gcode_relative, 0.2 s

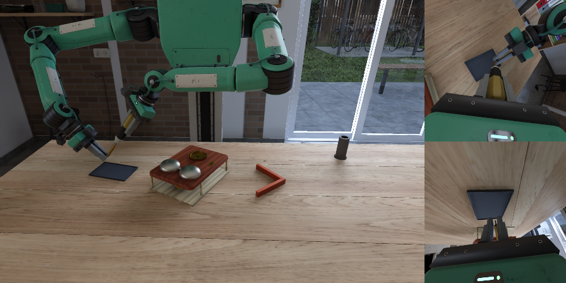R 420 -346 59, 1 65 -76, -100 1 0, 10. L 419 -244 175, -1 -60 -80, -75 -53 40, 28. Base. Camera 1284 92 537, -90 -4 -43, -4 100 -1

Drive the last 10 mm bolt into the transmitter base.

T1 G91 G1 X0.3 Y-5.7 Z6.4 A0.0 B0.0 C0.0 S9.9
T2 G91 G1 X0.4 Y5.8 Z7.0 A0.0 B0.0 C0.0 S0.0
